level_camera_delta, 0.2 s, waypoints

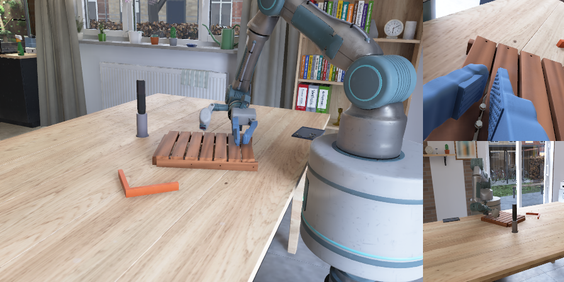R 100 348 1062, -1 38 -93, -100 -1 0, 8. Base. Camera 405, 1 32 95, 100 -3 0

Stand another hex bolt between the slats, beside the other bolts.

R500493501499500500514
